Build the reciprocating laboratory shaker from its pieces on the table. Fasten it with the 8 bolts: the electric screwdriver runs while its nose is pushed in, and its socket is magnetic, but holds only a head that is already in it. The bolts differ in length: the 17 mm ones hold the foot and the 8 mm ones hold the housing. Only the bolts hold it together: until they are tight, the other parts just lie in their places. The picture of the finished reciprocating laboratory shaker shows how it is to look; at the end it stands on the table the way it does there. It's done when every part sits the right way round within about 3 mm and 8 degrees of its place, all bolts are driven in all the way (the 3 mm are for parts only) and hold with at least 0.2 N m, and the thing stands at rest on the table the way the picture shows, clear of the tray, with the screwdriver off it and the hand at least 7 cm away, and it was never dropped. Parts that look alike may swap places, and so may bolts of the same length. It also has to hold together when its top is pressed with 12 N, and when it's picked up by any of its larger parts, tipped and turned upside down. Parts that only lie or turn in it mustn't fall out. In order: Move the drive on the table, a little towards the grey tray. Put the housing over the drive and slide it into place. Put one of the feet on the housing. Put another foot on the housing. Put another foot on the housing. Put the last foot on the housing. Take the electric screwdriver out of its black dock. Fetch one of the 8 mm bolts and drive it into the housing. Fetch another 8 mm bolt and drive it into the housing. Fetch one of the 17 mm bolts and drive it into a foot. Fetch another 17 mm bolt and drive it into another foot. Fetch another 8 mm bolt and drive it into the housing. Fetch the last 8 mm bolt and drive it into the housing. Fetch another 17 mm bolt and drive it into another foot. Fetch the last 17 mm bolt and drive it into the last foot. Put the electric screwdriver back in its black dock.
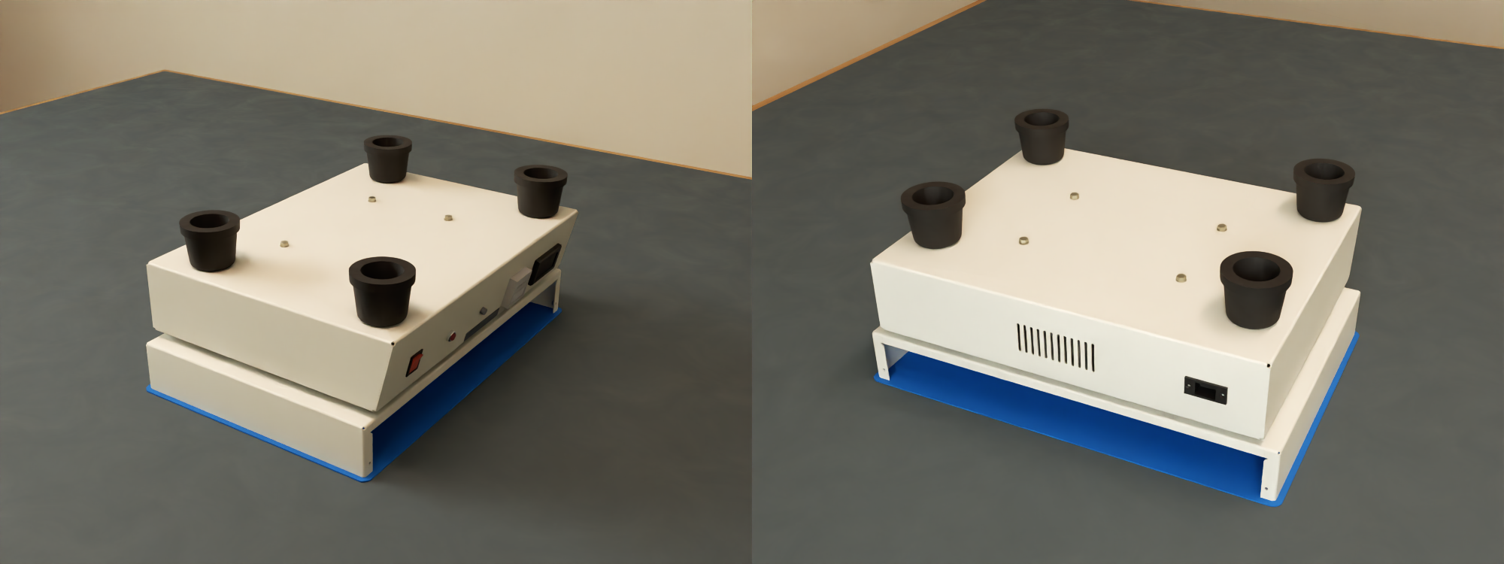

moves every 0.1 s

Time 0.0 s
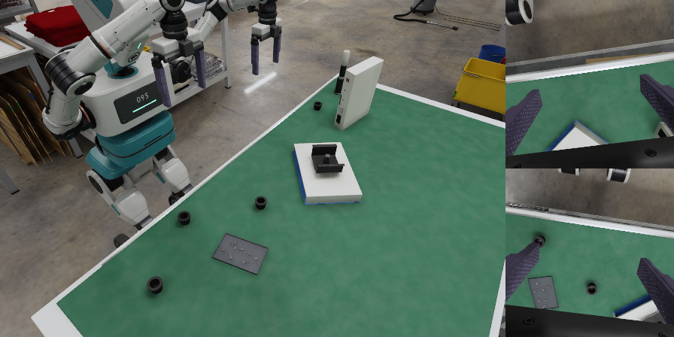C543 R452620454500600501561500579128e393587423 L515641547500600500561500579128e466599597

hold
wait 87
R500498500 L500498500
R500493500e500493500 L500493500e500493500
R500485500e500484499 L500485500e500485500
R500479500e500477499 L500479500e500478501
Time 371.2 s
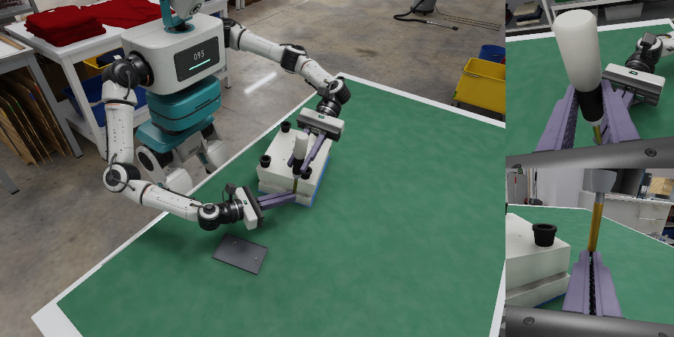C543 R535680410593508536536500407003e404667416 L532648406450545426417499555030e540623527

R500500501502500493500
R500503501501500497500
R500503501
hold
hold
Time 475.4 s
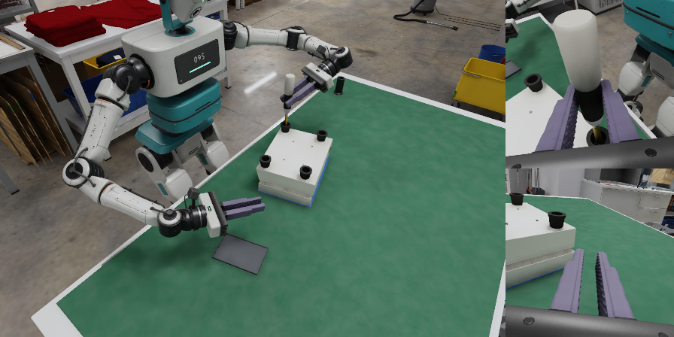C543 R510678400592514536536500407016e381656408 L531652499420546460455499589030e547628591

L498501500
L498500501
L499500502
L501500502
L502500501
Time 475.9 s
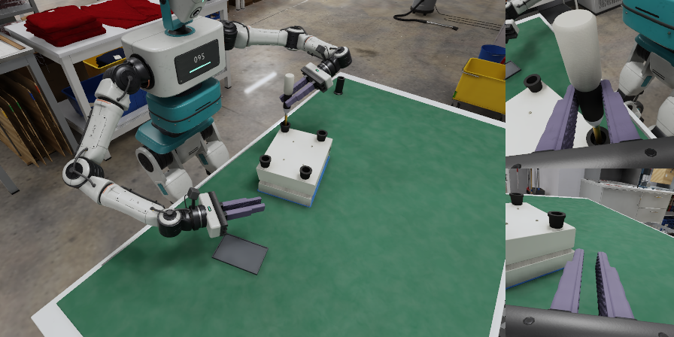C543 R510678400592514536536500407016e381656408 L531652500420545460455500589030e547628591

L502500499
L501500498
L500501499
hold
hold
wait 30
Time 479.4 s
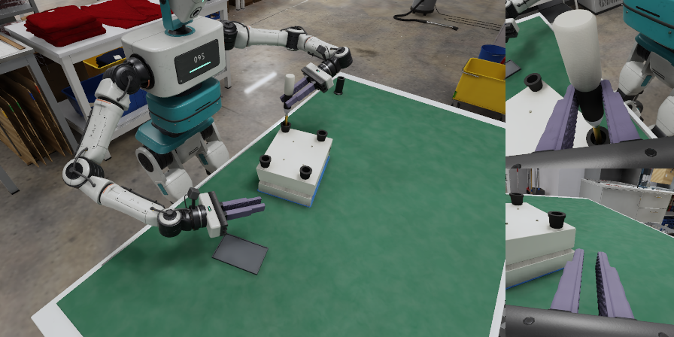C543 R510678400592514536536500407016e381656408 L531652499420546460455499589030e547629591

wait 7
L500501501
L500502501
L501503501
L501504500
L500505500
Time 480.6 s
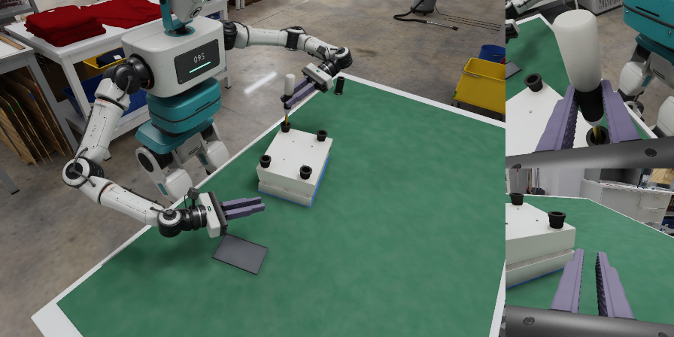C543 R510678400592514536536500407016e381656408 L531652500420545460455500589030e547629591

L500506500
hold
hold
hold
hold
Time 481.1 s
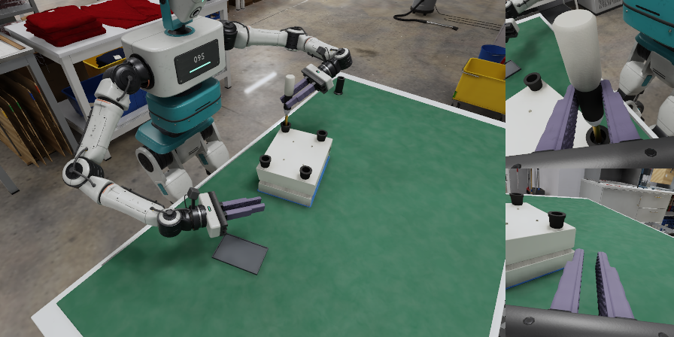C543 R510678400592514536536500407016e381656408 L531653500420545460455500589030e547629591

hold
L500504500
hold
hold
hold
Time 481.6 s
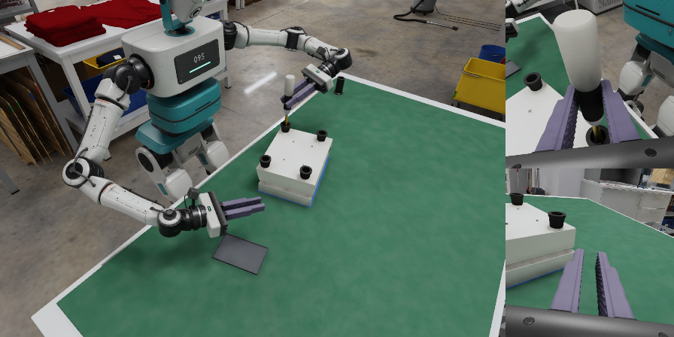C543 R510678400592514536536500407016e381656408 L531653500420545460455500589030e547629591

hold
hold
hold
hold
hold
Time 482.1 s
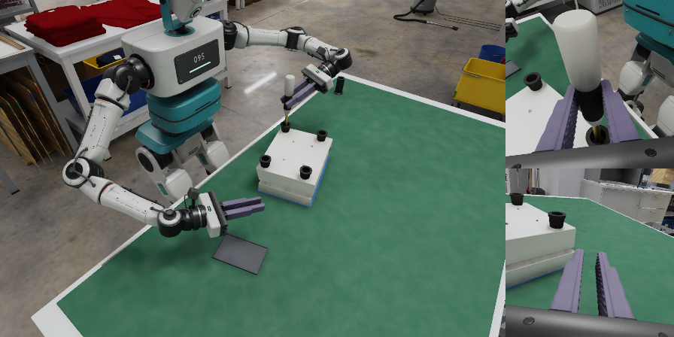C543 R510678400592514536536500407016e381656408 L531653500420545460455500589030e547629591

hold
L500504500
L500505500
L500506500
hold
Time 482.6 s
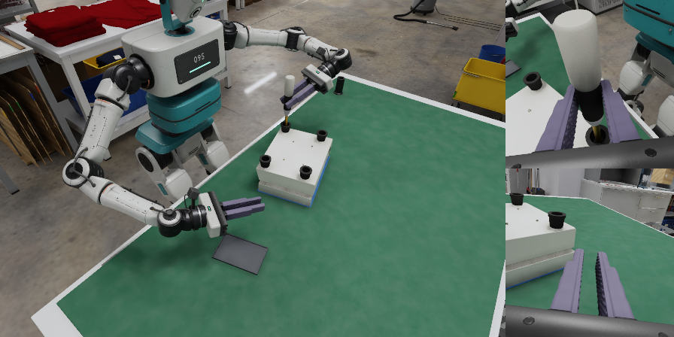C543 R510677400592514536536500407016e381656408 L531653500420545460455500589030e547629591

hold
hold
L500506500
hold
hold
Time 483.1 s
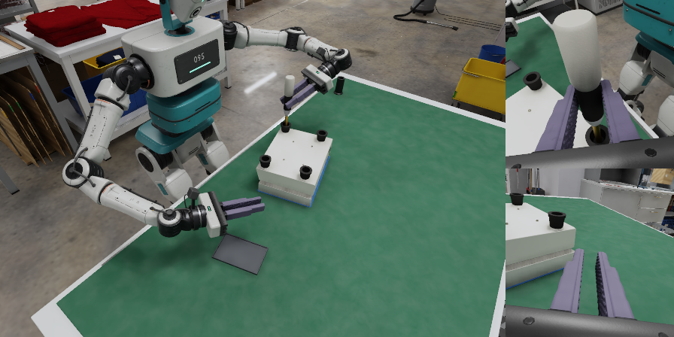C543 R510677400592514536536500407016e381656408 L531654500420545460455500589030e547629591

hold
hold
hold
hold
L501506500
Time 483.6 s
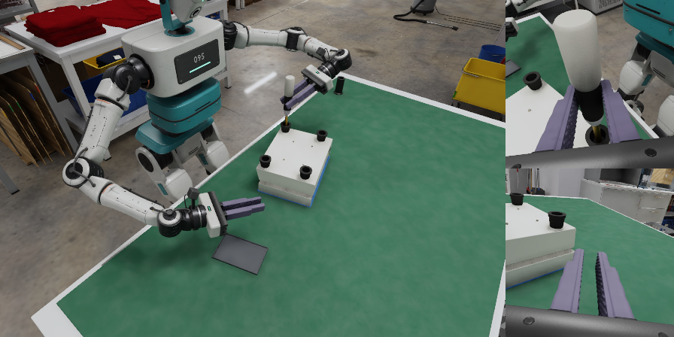C543 R510677400592514536536500407016e381656408 L531654500420545460455500589030e547629591

hold
hold
L500506500
hold
hold
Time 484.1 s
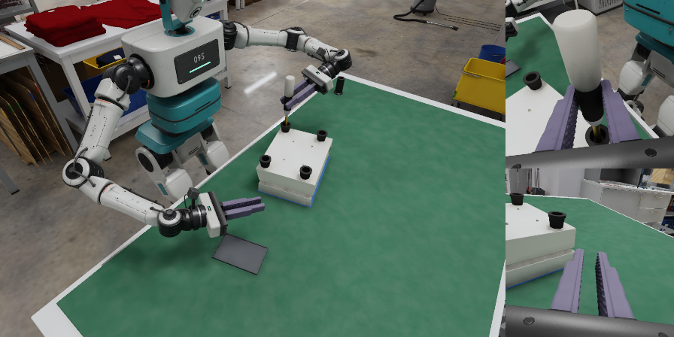C543 R510677400592514536536500407016e381656408 L531654500420545460455500589030e547629591

hold
hold
L500506500
hold
hold
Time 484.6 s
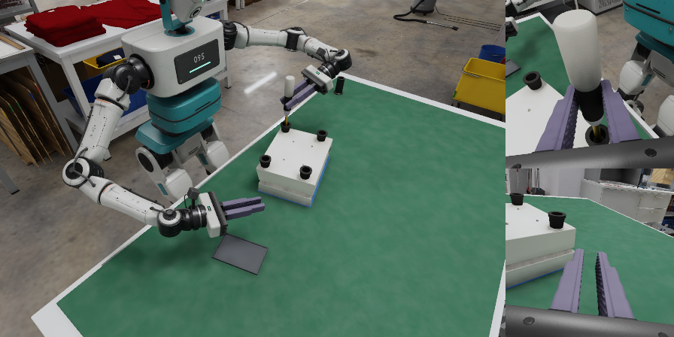C543 R510677400592514536536500407016e381656408 L531654500420545460455500589030e547629591

hold
hold
hold
hold
hold
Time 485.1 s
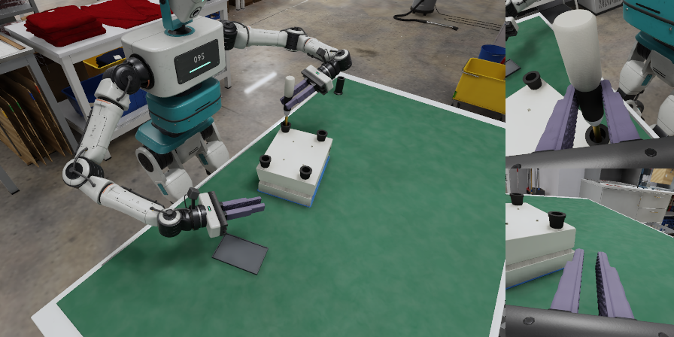C543 R510677400592514536536500407016e381656408 L531654500420545460455500589030e547629591

hold
L500506500
hold
hold
hold
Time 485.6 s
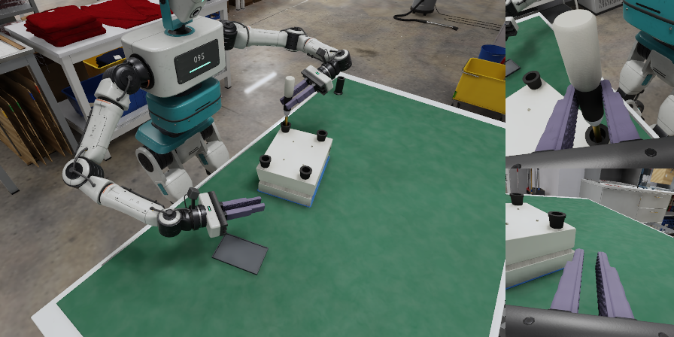C543 R510677400592514536536500407016e381656408 L531654500420545460455500589030e547630591

hold
L500506500
hold
hold
hold
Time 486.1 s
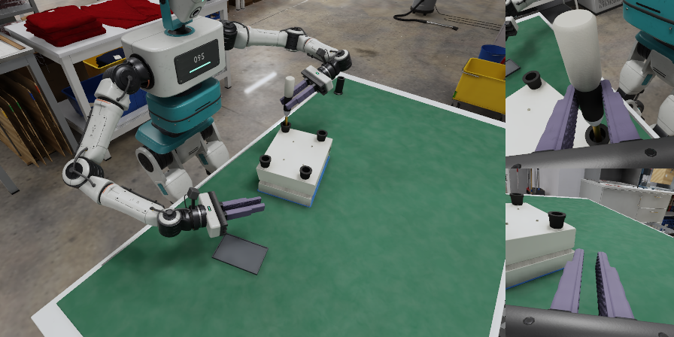C543 R510677400592514536536500407016e381656408 L531654500420545460455500589030e547630591

L500506500
hold
L501506500
hold
hold
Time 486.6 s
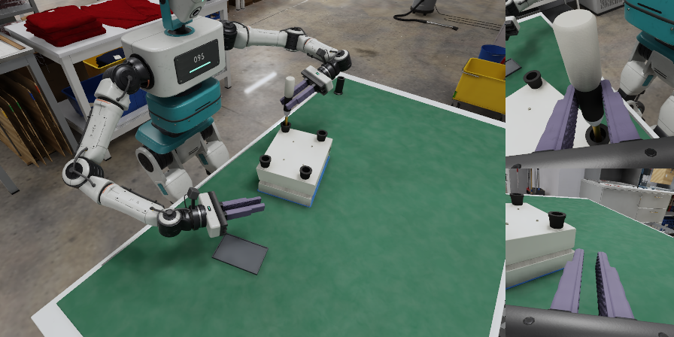C543 R510677400592514536536500407016e381656408 L531655499420545459454500589029e547630591

hold
hold
hold
hold
hold
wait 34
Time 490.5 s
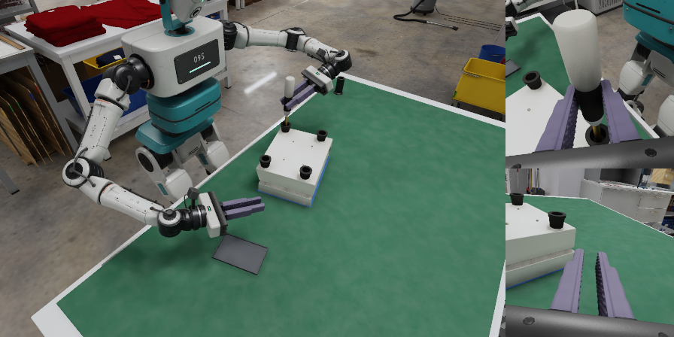C543 R510677400592514536536500407016e381656408 L531655500420545460455500589029e547630591

hold
hold
hold
hold
L501504500
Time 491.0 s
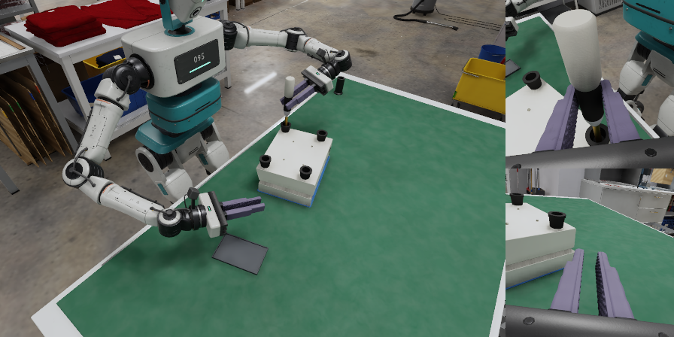C543 R510677400592514536536500407016e381656408 L531655500420545460455500589029e547630591

L501500500
L500494500
L500488501
L501479501
L503471504500497500500
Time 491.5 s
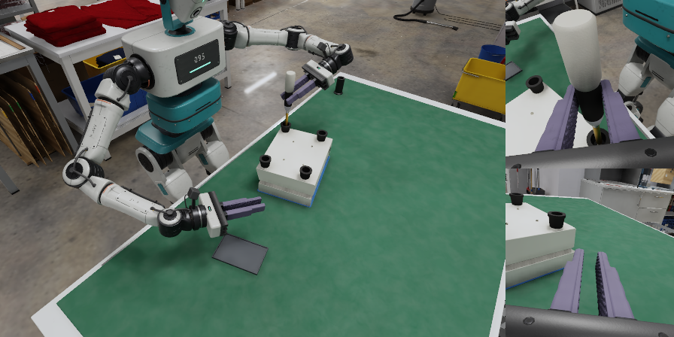C543 R510677400592514536536500407016e381656408 L531648500421546460455499589029e547628591

L505469508500494500500
L510469514500490500500
L516469520500485501500
L520471527499481501500
L524472532499479500500
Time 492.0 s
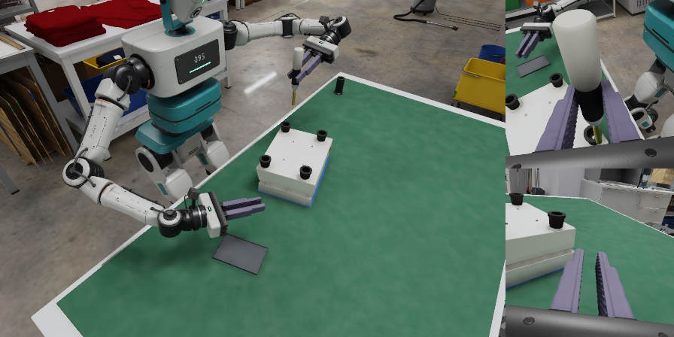C543 R510678400592514536536500407016e381656408 L539631511435546439432500573029e541621606

L527475534500478500500
L529478536500477500500
R500501500 L529481537500476500500
L529484539500476500500
L530487540500477500500e463491528
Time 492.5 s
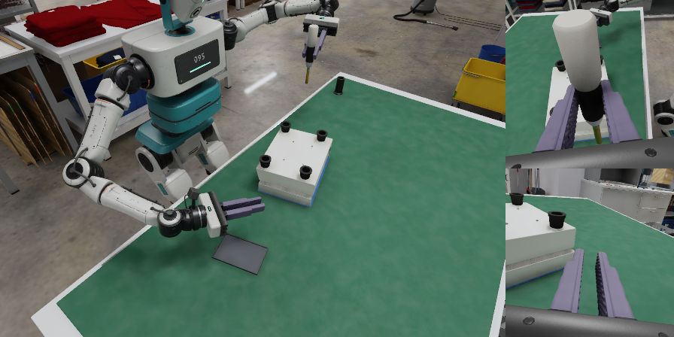C543 R510678400592514536536500407016e381656408 L556621532469546417406500535029e521613629

L531492541500477500500
L532496541500476500500e463494521
L533500542500476500500
L533503543500477500500
L532506544500477500500
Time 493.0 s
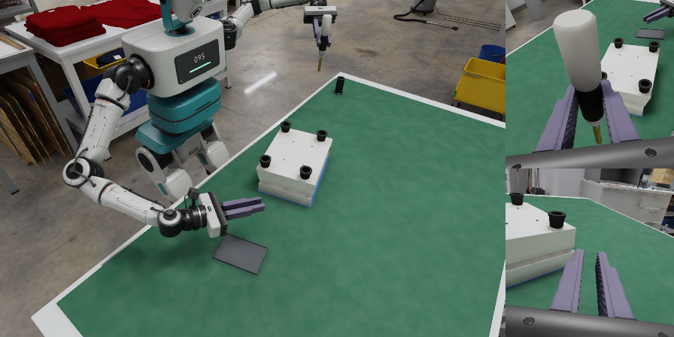C543 R510678400592514536536500407016e381656408 L574620555508545411400499490029e502609639

L531508544500477500500
L531511543500477500500
L531513543500478500500
L530516543501479500500
L530518542501479500500
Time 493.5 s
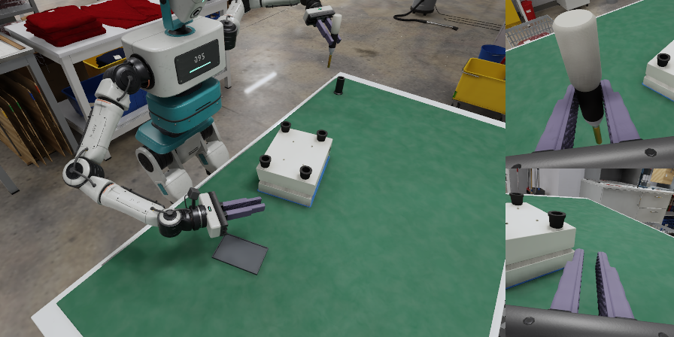C543 R510678400592514536536500407016e381656408 L591628580544546423413499450029e488606642

L529519542500479500500e487502502
L528521542500479500500
L528523541500480499500
L527525539500481499500
L527526540501481500500
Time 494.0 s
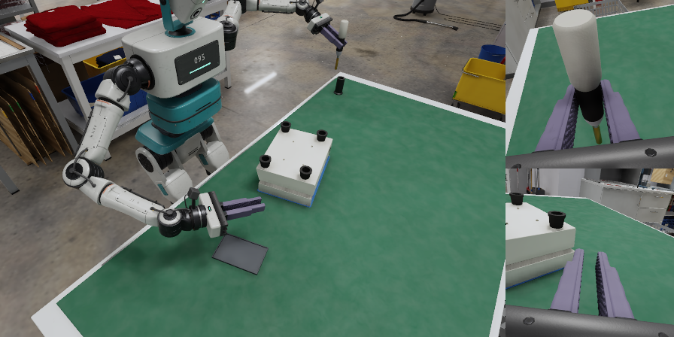C543 R510678400592514536536500407016e381657408 L607641603571545445439499421029e484607643

L525526538501482500500
L521523532500484500500
L517518525500487500500
L511512517500491500500
L506507509500495500500
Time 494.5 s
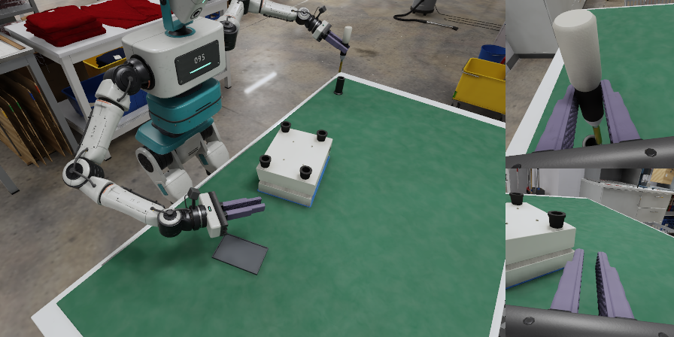C543 R510678400592514536536500407016e381657408 L617652618582545464460500408029e488607643

hold
L500499500
hold
L500499500
hold
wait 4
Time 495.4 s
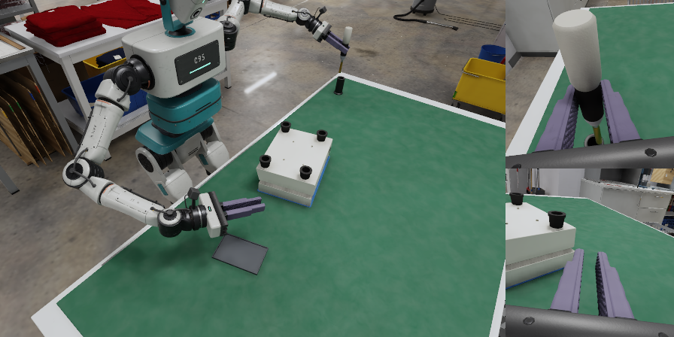C543 R510678400592514536536500407016e381657408 L617652618582545465460499408029e488607643

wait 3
L500500500
L502501501
L504503502
L506506502
L507511503
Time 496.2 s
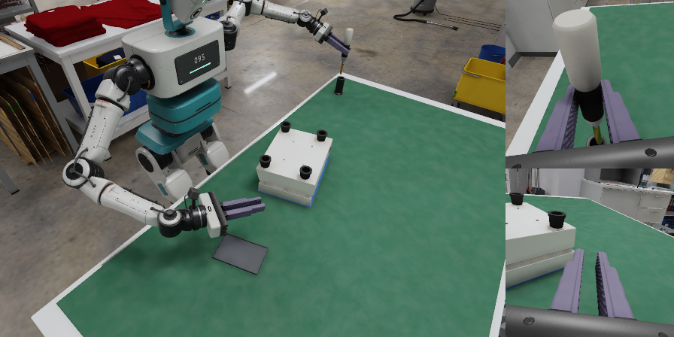C543 R510678400592514536536500407016e381657408 L619655619582545464460499408029e490608642

L506516503
L504521502
L502524500
L501525500
L500524500
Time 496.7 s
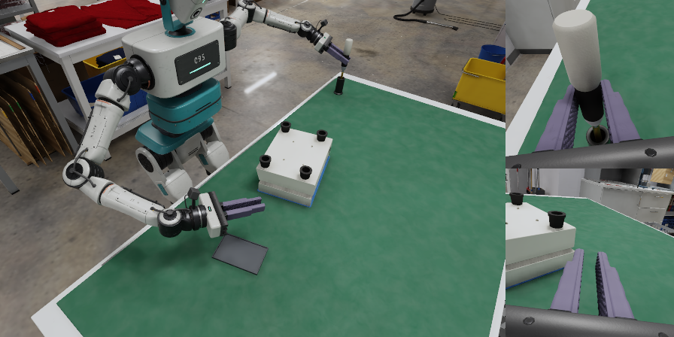C543 R510678400592514536536500407016e381657408 L621668619582545464460499408029e493616642

L499522500
L499519500
L499515500
L499510500
L499507500
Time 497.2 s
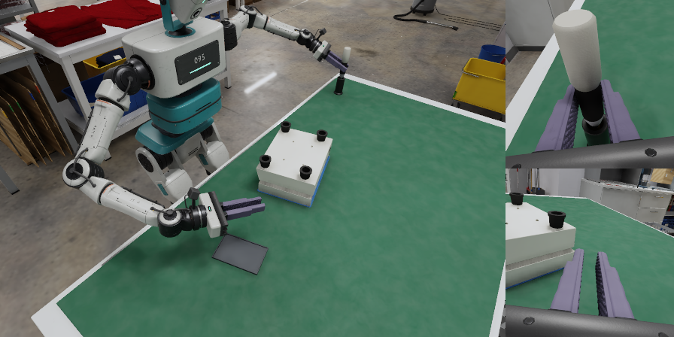C543 R510678400592514536536500407016e381657408 L621677619582545464460499408029e495622642

L500507500
L500506500
L499505500
L499503501
L499502501
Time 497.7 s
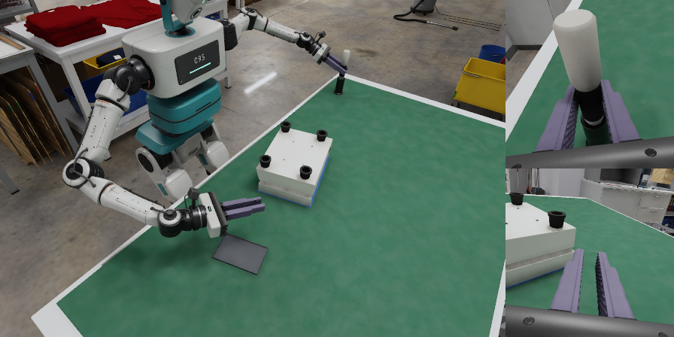C543 R510678400592514536536500407016e381657408 L621680619582545464460500408029e495624641

L500501500
hold
hold
hold
hold
L500501500500500500535
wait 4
